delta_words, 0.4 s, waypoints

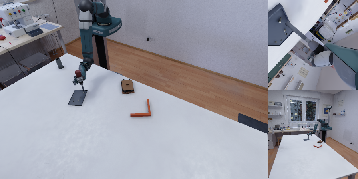R -402 633 689, -71 1 -71, 70 -8 -71, 0, tips 35 64 103, 20 39 66, 6 39 65. Base. Camera 780, 1 71 70, 100 -2 0

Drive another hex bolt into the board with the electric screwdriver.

R left 2 away 2 tipaway 0t499501499i501508492m500509494 B500500500
